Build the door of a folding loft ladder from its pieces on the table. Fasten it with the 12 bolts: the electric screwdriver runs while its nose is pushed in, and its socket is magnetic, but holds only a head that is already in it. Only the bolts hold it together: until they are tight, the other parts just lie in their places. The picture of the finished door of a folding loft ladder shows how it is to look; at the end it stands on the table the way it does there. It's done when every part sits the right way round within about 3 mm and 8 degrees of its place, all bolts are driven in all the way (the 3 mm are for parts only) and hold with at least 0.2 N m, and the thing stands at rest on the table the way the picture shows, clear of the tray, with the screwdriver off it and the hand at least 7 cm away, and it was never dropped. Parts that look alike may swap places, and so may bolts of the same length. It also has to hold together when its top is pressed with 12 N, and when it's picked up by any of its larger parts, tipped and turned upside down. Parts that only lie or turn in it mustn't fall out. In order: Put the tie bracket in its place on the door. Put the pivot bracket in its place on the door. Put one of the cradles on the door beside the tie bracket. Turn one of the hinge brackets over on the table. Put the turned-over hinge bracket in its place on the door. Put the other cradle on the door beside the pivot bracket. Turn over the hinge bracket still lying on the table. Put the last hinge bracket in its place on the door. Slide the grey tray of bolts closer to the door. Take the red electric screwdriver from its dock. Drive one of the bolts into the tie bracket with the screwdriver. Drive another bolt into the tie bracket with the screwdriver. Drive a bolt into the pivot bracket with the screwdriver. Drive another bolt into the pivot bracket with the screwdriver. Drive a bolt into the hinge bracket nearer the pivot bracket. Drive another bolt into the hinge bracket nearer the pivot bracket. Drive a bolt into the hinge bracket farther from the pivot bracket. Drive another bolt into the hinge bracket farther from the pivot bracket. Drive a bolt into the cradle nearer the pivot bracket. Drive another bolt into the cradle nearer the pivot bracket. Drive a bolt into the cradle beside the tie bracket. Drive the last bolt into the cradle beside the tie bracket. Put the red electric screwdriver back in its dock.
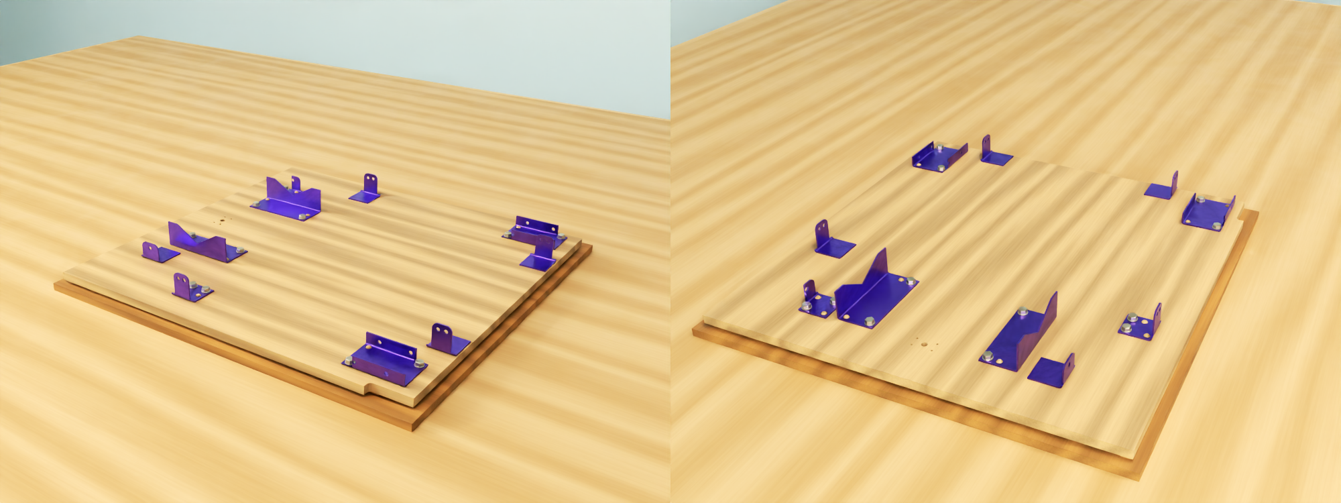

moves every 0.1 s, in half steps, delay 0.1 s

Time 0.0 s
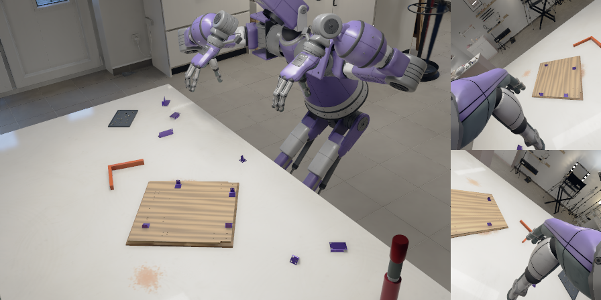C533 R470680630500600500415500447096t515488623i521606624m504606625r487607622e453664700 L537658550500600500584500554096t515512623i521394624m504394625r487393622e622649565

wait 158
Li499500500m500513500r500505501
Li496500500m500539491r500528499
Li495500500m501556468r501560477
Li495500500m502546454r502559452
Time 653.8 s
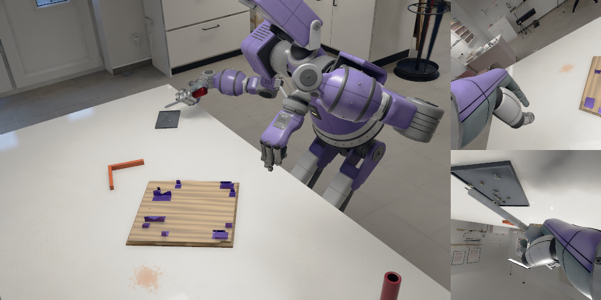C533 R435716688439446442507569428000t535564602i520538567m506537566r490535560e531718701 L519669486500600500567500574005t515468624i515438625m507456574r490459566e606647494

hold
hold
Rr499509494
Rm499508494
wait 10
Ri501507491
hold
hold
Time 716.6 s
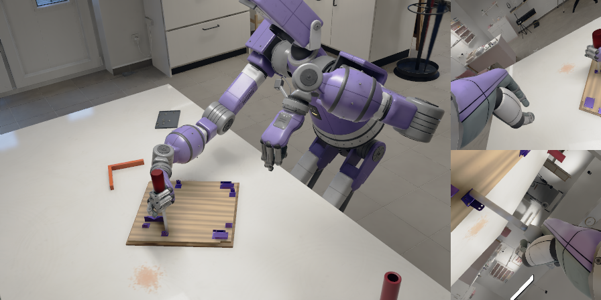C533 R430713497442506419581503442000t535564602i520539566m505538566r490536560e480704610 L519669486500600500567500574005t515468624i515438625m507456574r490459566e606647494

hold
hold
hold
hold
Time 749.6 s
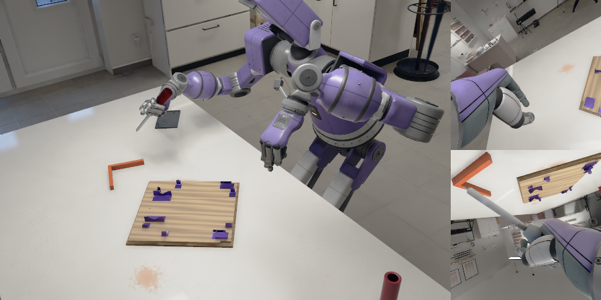C533 R411688609427461444534550421000t535564602i520539566m505538565r490536559e497712695 L519669486500600500567500574005t515468624i515438625m507456574r490459566e606647494

R489484392497498480500
R490486394497498480500i501506493e432486444
R493488391495496481500
R497494388495494481500m501508495
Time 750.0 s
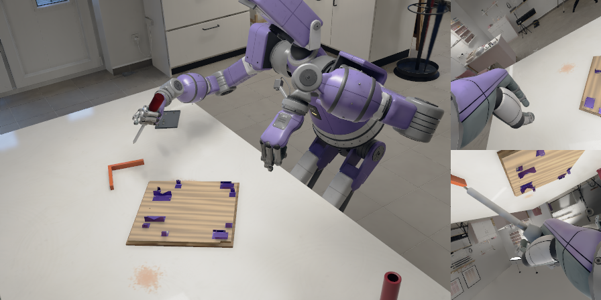C533 R409685586424468444542543420000t535564602i520539566m505538565r490536559e482707687 L519669486500600500567500574005t515468624i515438625m507456574r490459566e606647494

R497496388497496480500
R496498386497496478500
R498498385497496478500
R502502387497496478500
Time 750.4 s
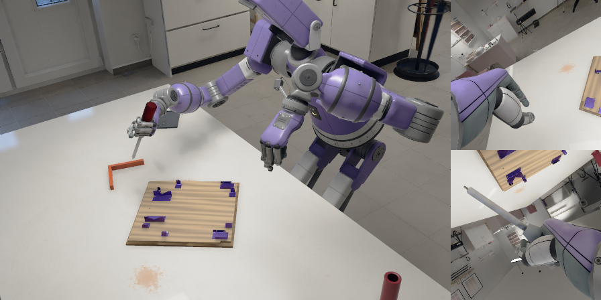C533 R408685562422477442549534420000t535564602i520539566m506538566r490536560e474710666 L519669486500600500567500574005t515468624i515438625m507456574r490459566e606647494

R508504383497496478500m499508494
R512512384497496478500
R515516388497496478500
R518522391497496478500
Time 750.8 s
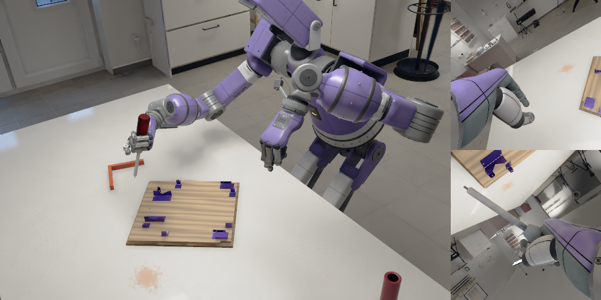C533 R409686539421486440556524420000t535564602i520539566m505538566r490536560e471711644 L519669486500600500567500574005t515468624i515438625m507456574r490459566e606647494

R523526396497496478500r499508494
R531534396497496478500e508480426
R536538406497498480500
R537538422498498482500e516488445
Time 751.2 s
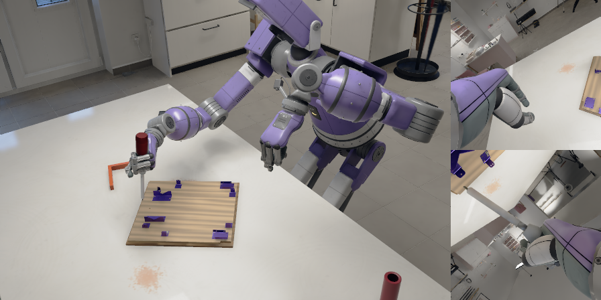C533 R414692517421496438561512422000t535564602i520539566m505538566r490536559e473708626 L519669486500600500567500574005t515468624i515438625m507456574r490459566e606647494

R540540435498496484500
R535542457499498488500
R531540472500498492500
R521534485
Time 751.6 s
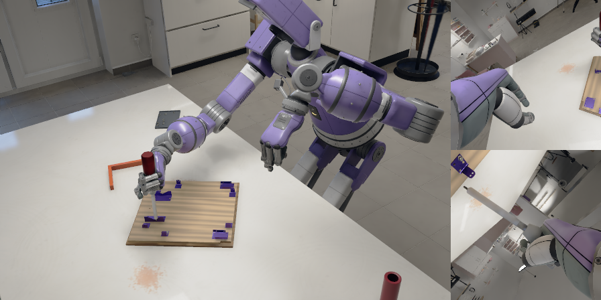C533 R422701503422503437563505422000t535564602i520539566m505538566r490536559e477707617 L519669486500600500567500574005t515468624i515438625m507456574r490459566e606647494

R511526493499500496500i500506492
R503516497
R500508498
R498502500
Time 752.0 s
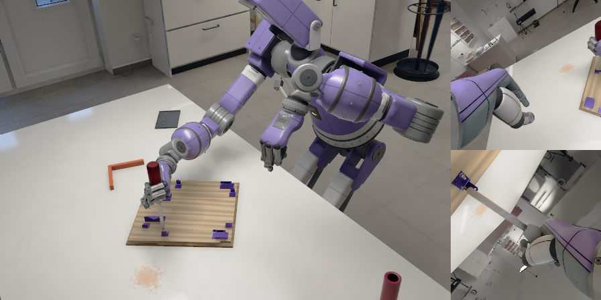C533 R425707501422504437563503422000t535564602i520539566m505538565r490536559e480709615 L519669486500600500567500574005t515468624i515438625m507456574r490459566e606647494

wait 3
Ri501506493
Rr500508494
Rm501508494
hold
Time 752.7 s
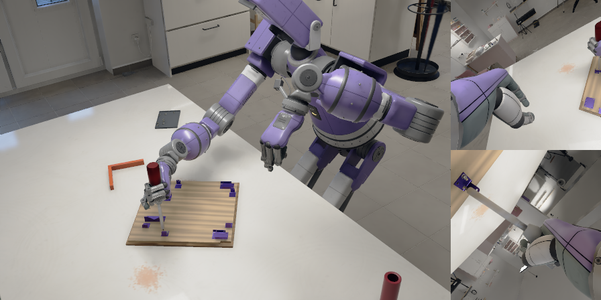C533 R425707501422504437563503422000t535564602i520539566m505538565r490536559e480709616 L519669486500600500567500574005t515468624i515438625m507456574r490459566e606647494

hold
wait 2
Rm499508495
hold
Rm499509494r499508495
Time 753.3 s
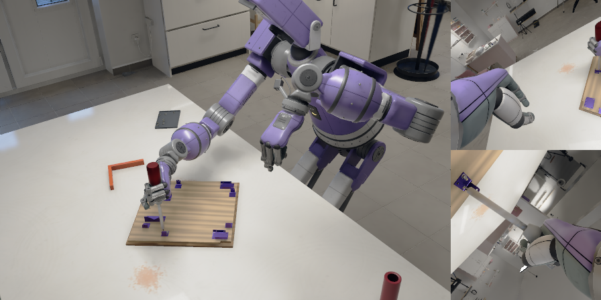C533 R425707501422504437563503422000t535564602i520539566m506538565r491536559e480709616 L519669486500600500567500574005t515468624i515438625m507456574r490459566e606647494

hold
Rm500508494
hold
hold
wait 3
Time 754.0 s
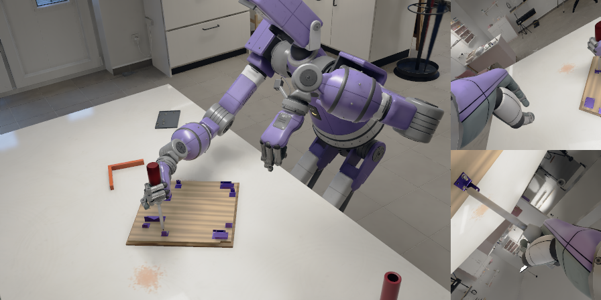C533 R425707501422504437563503422000t535564602i520539566m505538565r490536559e480709616 L519669486500600500567500574005t515468624i515438625m507456574r490459566e606647494

hold
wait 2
Rr499508494
R500500500
R498504500502500500500m500508495
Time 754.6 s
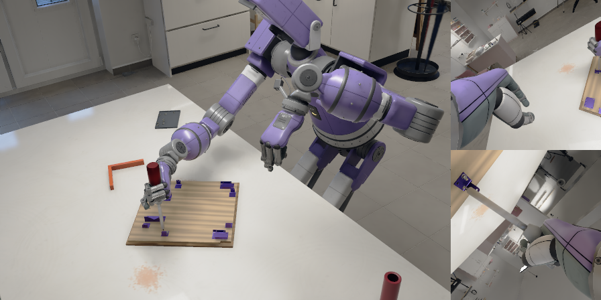C533 R425707501422504437563503422000t535564602i520539566m505538565r490536559e480709616 L519669486500600500567500574005t515468624i515438625m507456574r490459566e606647494

R498506500
R498506500
R500506500
hold
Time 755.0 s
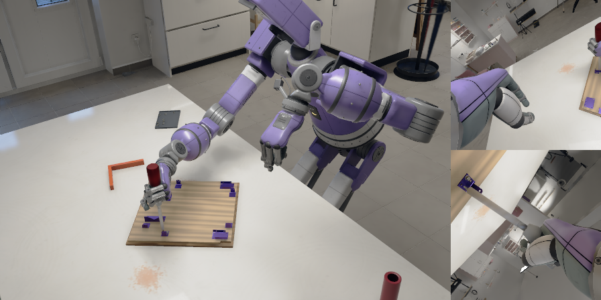C533 R424709501422504437563503422000t535564602i520539566m505538566r490536559e479709616 L519669486500600500567500574005t515468624i515438625m507456574r490459566e606647494

R500502500
R500502498
R498504499
R500504500
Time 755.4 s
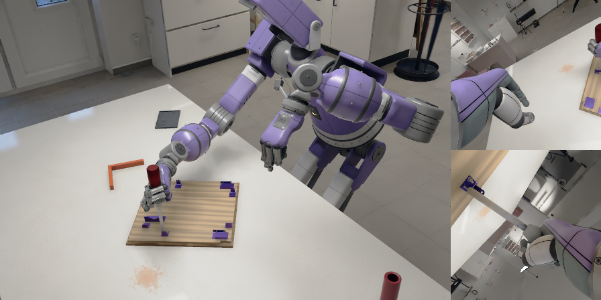C533 R424709501422504437563503422000t535564602i520539566m505539566r490536559e480709616 L519669486500600500567500574005t515468624i515438625m507456574r490459566e606647494

hold
R500502500m500508494
Rr499508495
R500500500
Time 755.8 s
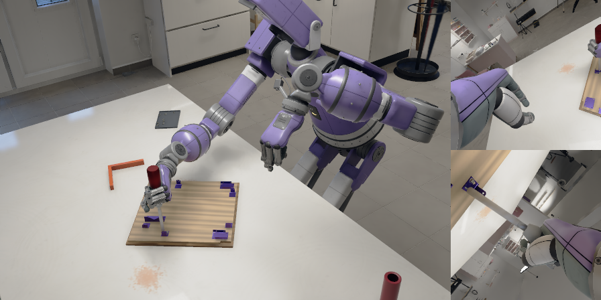C533 R424710501422504437563503422000t535564602i520539566m506538565r490536559e480709616 L519669486500600500567500574005t515468624i515438625m507456574r490459566e606647494

hold
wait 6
R500504500
R500512500
R500520500
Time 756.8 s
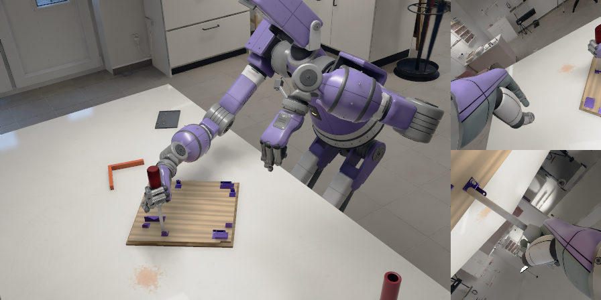C533 R424711501422504437563503422000t535564602i520539566m506538565r490536559e480709616 L519669486500600500567500574005t515468624i515438625m507456574r490459566e606647494

R498526500
R500522500r499508494
R500518502
R502516501
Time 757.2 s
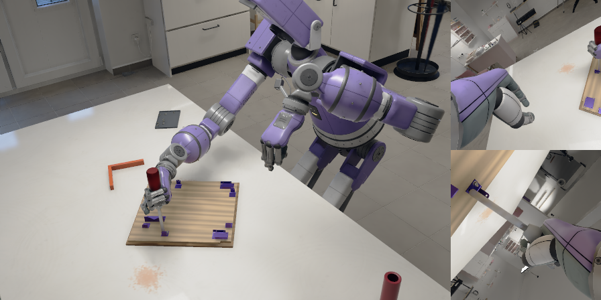C533 R424712501422505437563502422000t535564602i520539566m505538565r490536560e480709615 L519669486499600500567500574005t515468624i515438625m507456574r490459566e606647494

hold
R503512503
Rr500508494
hold
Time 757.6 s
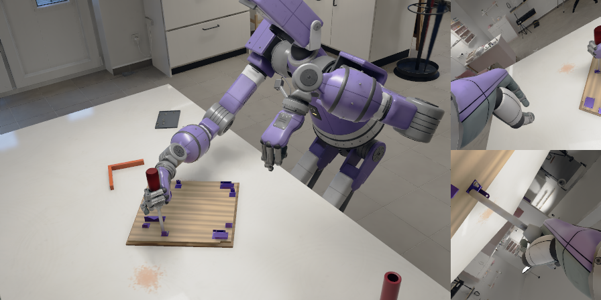C533 R424712501423506437563503423000t535564602i520539566m505538565r490536559e480708615 L519669486500600500567500574005t515468624i515438625m507456574r490459566e606647494

hold
hold
hold
hold
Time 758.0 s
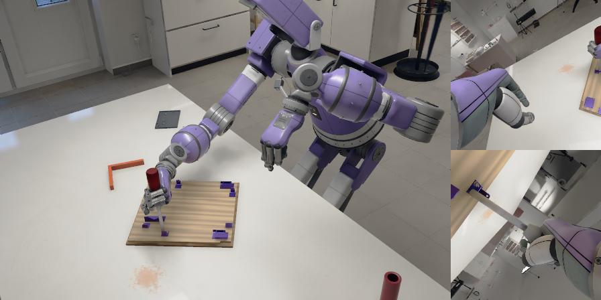C533 R424712501423506437563503423000t535564602i520539566m505538565r490536559e480709615 L519669486500600500567500574005t515468624i515438625m507456574r490459566e606647494

R502512501
hold
hold
R503512503
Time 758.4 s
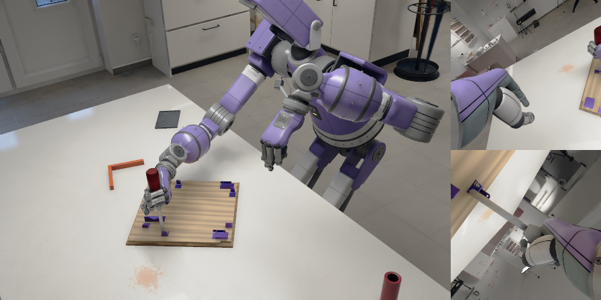C533 R424712501422506437563503422000t535564602i520539566m505538565r490536559e480708615 L519669486499600500567500574005t515468624i515438625m507456574r490459566e606647494

hold
hold
hold
R502512501
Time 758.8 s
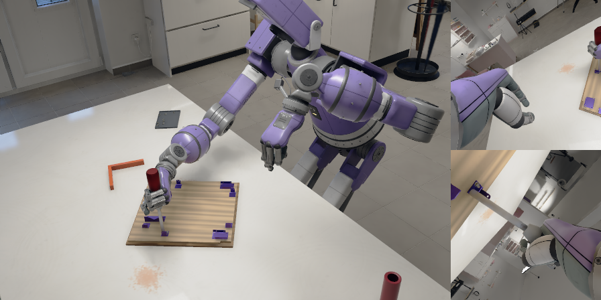C533 R424712501423506437563503423000t535564602i520539566m505538565r490536559e480709615 L519669486500600500567500574005t515468624i515438625m507456574r490459566e606647494

hold
hold
R503512503
hold
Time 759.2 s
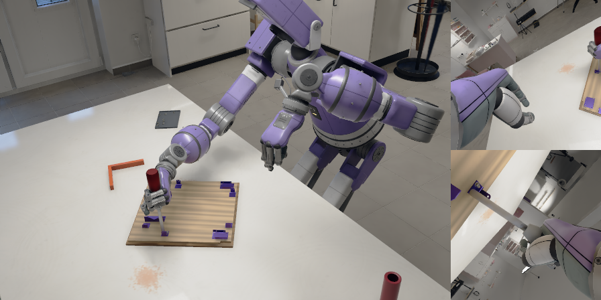C533 R424713501423506437563503423000t535564602i520539566m505538565r490536559e480708615 L519669486500600500567500574005t515468624i515438625m507456574r490459566e606647494

hold
hold
hold
R502512501
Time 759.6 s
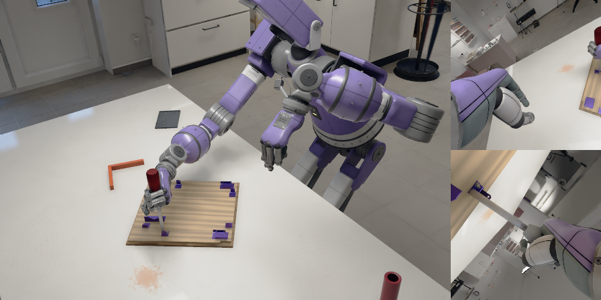C533 R424713501423506437563503423000t535564602i520539566m505538565r490536559e480709615 L519669486500600500567500574005t515468624i515438625m507456574r490459566e606647494

hold
Rm500508494
hold
hold
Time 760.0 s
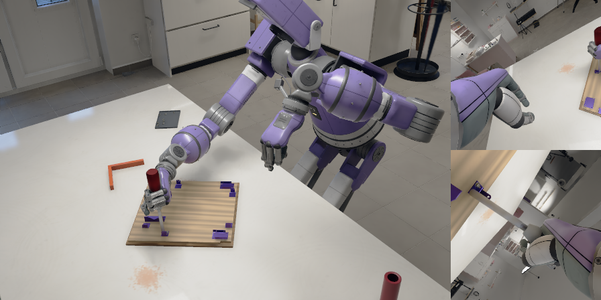C533 R424713501423506437563503423000t535564602i520539566m505538565r490536559e480709615 L519669486499600500567500574005t515468624i515438625m507456574r490459566e606647494

hold
R503512503
Ri500506492
hold
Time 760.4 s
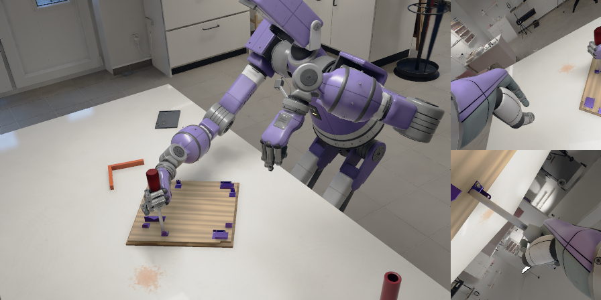C533 R424713501423506437563503423000t535564602i520539566m505539566r490536559e480708615 L519669486500600500567500574005t515468624i515438625m507456574r490459566e606647494

hold
hold
hold
hold
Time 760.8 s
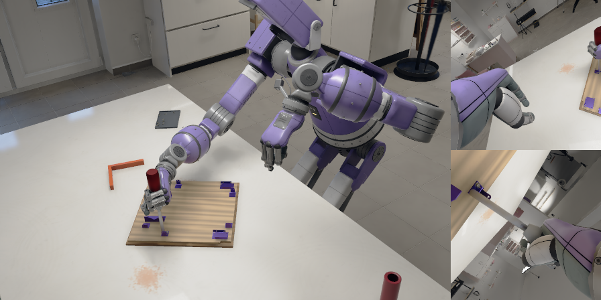C533 R424713501422506437563503422000t535564602i520539566m505539566r490536559e480709615 L519669486500600500567500574005t515468624i515438625m507456574r490459566e606647494

hold
Ri501506492
hold
hold
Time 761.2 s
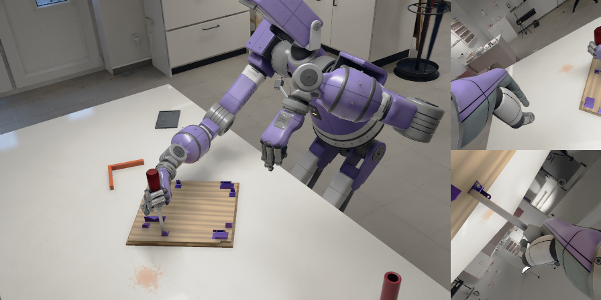C533 R424713501422506437563503422000t535564602i520539566m505539566r490536559e480709615 L519669486500600500567500574005t515468624i515438625m507456574r490459566e606647494

hold
hold
Ri501506493
hold
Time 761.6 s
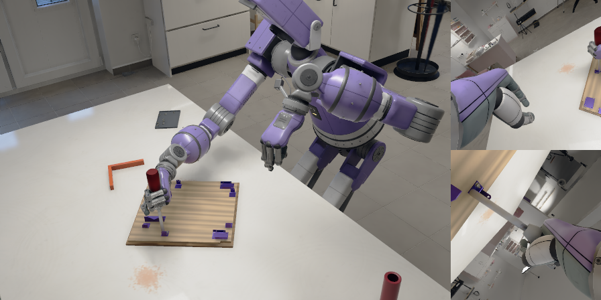C533 R424713501422506437563503422000t535564602i520539566m505538566r490536559e480709615 L519669486500600500567500574005t515468624i515438625m507456574r490459566e606647494

hold
hold
Rm500508494
hold
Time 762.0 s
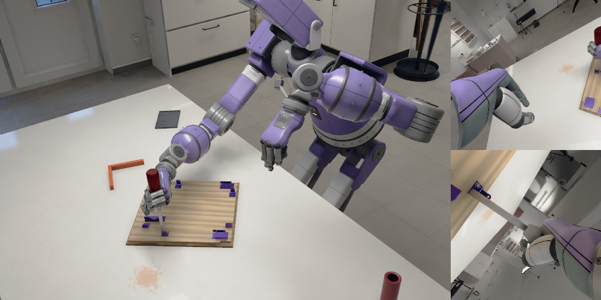C533 R424713501422506437563503422000t535564602i520539566m505538566r490536559e480709615 L519669486500600500567500574005t515468624i515438625m507456574r490459566e606647494

hold
hold
hold
hold
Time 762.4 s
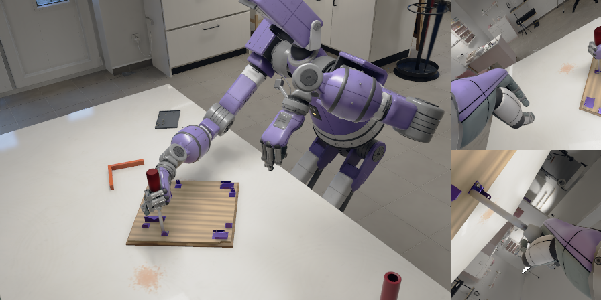C533 R424713501423506437563503423000t535564602i520539566m505538565r490536559e480709615 L519669486500600500567500574005t515468624i515438625m507456574r490459566e606647494

hold
hold
hold
hold
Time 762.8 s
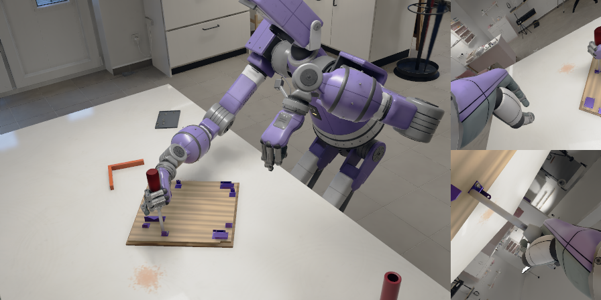C533 R424713501423506437563503423000t535564602i520539566m505538565r490536559e480709615 L519669486500600500567500574005t515468624i515438625m507456574r490459566e606647494

hold
hold
hold
hold
Rr499508494
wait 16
Rr500508494
Rm501508495
hold
hold
hold
hold
Rm500508494
hold
hold
hold
hold
hold
hold
Rm499508494
hold
hold
Rr499508495
hold
Rm500508495
hold
hold
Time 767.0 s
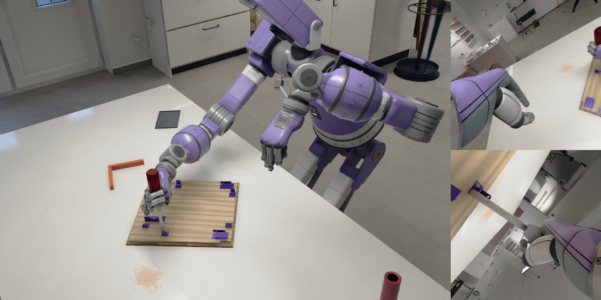C533 R424713501422506437563503422000t535564602i520539566m505538566r490536560e480709615 L519669486499600500567500574005t515468624i515438625m507456574r490459566e606647494

Rr499508494
Rm501508494
hold
R503490503
R505448503e497500505
R505426511
R502436524499502502500
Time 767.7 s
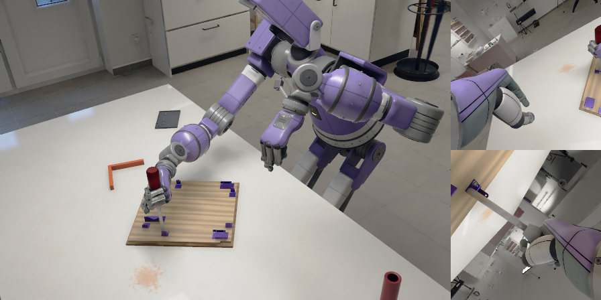C533 R424709501423506437563503423000t535564602i520539566m506538565r490536559e479709616 L519669486500600500567500574005t515468624i515438625m507456574r490459566e606648494

R494472546502504501500i500506493
R489482568504504499500
R486482590506504499500e488522573
R484486600506506501500m499508494
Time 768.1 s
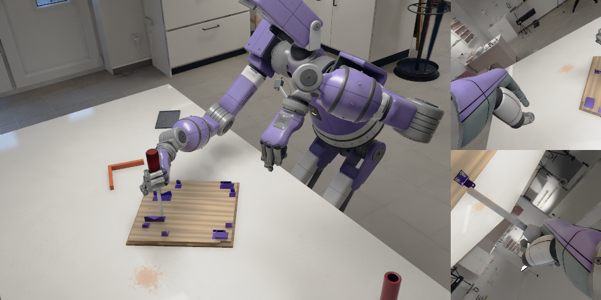C533 R423700510421505439562505421000t535564602i520539566m506538565r490536559e479712622 L519669486500600500567500574005t515468624i515438625m507456574r490459566e606647494

R483488604506506501500r500508494
R484492606506506499500e496514587
R486492608506506501500
R488494609506508501500
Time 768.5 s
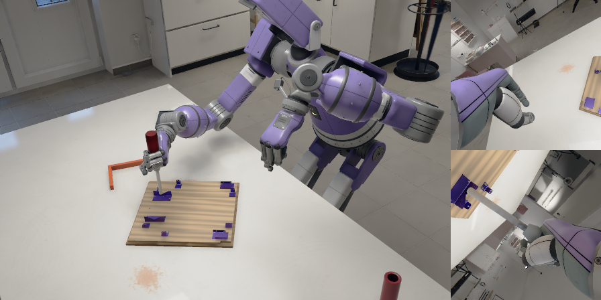C533 R420697532419507442558508419000t535564602i520539566m505538565r491536559e477716639 L519669486499600500567500574005t515468624i515438625m507456574r490459566e606647494

R488496609506508499500
R485498612506506499500e502492598
R483500613506506499500
R483500611508506498500
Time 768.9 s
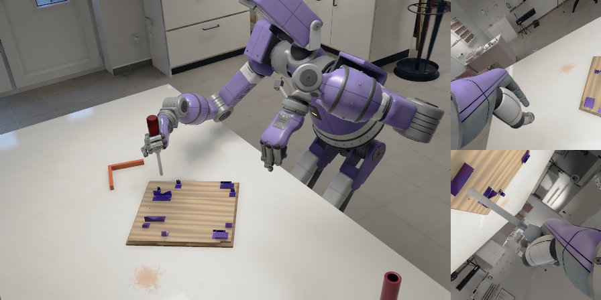C533 R418697555416509446554512417000t535564602i520539566m505538565r491536559e478717658 L519669486500600500567500574005t515468624i515438625m507456574r490459566e606647494

R485500610508508498500e512472598
R485500610506508501500r499508495
R485504610506506501500m500508495
R485508610506506499500
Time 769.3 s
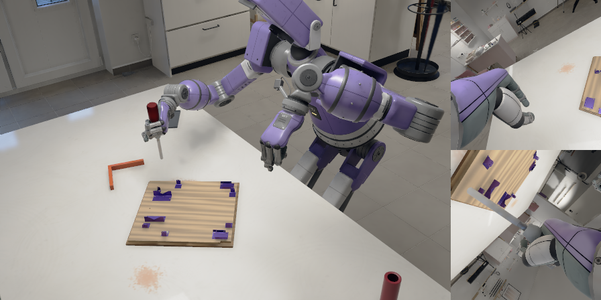C533 R415697579413511451550516415000t535564602i520539566m505538565r491536559e481712679 L519669486499600500567500574005t515468624i515438625m507456574r490459566e606647494

R485508612506508499500
R485510612508508498500
R483512613508506498500i501506492
R481512611506506499500
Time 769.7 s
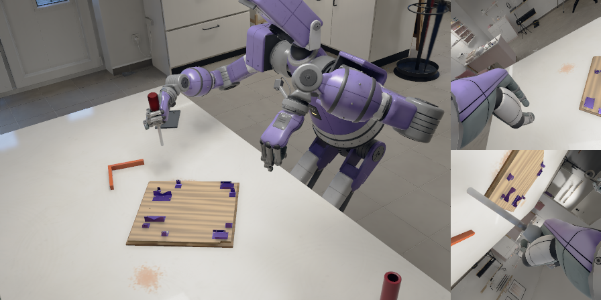C533 R412699602411513456546520414000t535564602i520539566m505539566r490536560e488703698 L519669486500600500567500574005t515468624i515438625m507456574r490459566e606647494

R479514612506508499500
R481516611506508499500m501508494
R481520613506508499500r499508494
R483522613506508499500
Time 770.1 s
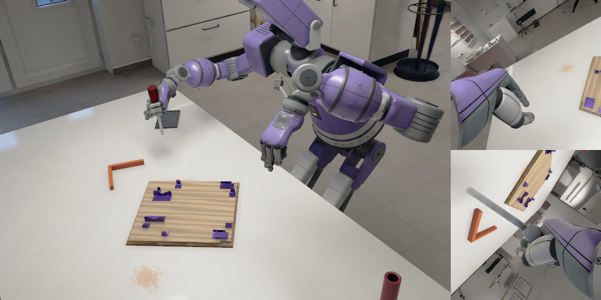C533 R408702625410515460543524413000t535564602i520539566m505539566r490536560e498700707 L519669486500600500567500574005t515468624i515438625m507456574r490459566e606647494

R485524612505508497500m500508494
R486524610505508497500
R485524604506508499500
R484528598506508499500
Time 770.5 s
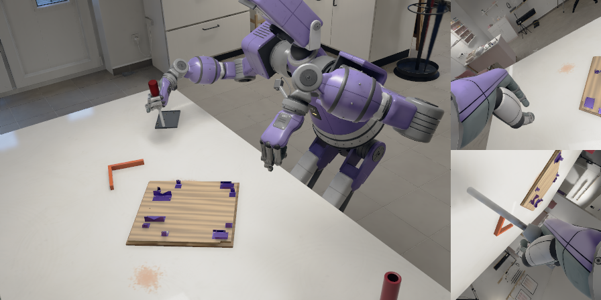C533 R405707648408518464539527412000t535564602i520539566m506539565r490536559e507703709 L519669486500600500567500574005t515468624i515438625m507456574r490459566e606647494

R486528581505506497500
R491526558503506497500m499508494
R494522536
R498514519
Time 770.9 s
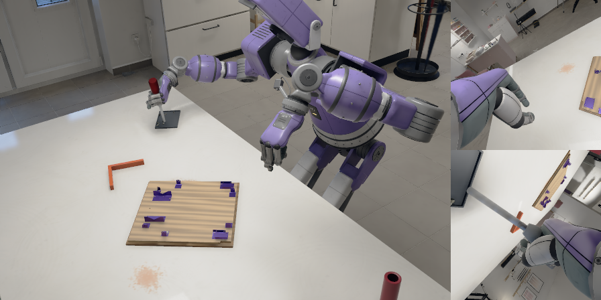C533 R403713664407519469536530412000t535564602i520539566m506539565r490536559e509703710 L519669486500600500567500574005t515468624i515438625m507456574r490459566e606647494

R499506506
hold
hold
hold
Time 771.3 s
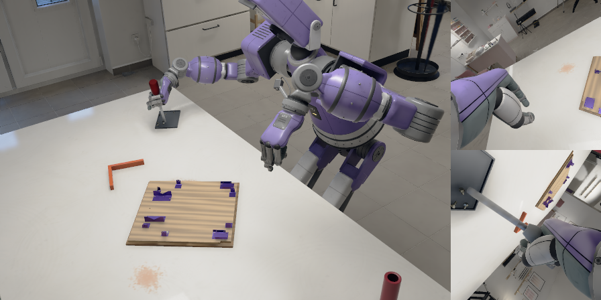C533 R402715667407519470535530411000t535564602i520539566m505538565r490536559e510704709 L519669486500600500567500574005t515468624i515438625m507456574r490459566e606647494

hold
Rm500508495
hold
hold
Ri501506493
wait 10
Rr499508495
hold
Ri500506493
hold
hold
R501498506496498499500
R503494512490494502500m501508494
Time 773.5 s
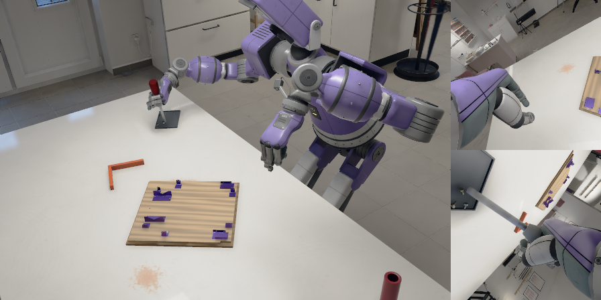C533 R402715667407519470535530411000t535564602i520539566m505539565r490536559e510704709 L519669486500600500567500574005t515468624i515438625m507456574r490459566e606647494

R505492519482490504500
R508492525477488505500
R508492527475486506500m500508494
R508492525475486508500
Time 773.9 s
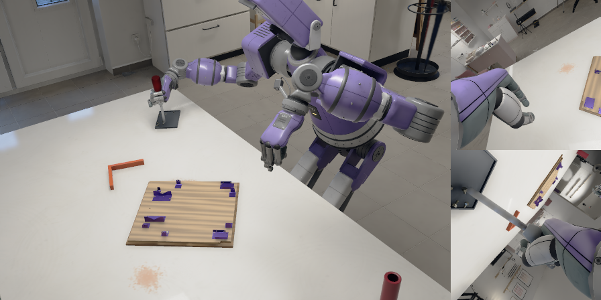C533 R404714671409511461541519411000t535564602i520539566m506539565r490536559e509707707 L519669486500600500567500574005t515468624i515438625m507456574r490459566e606647494

R508490525475486508500
R508492525475488508500
R506494519481490506500
R505500513486492503500m499508494
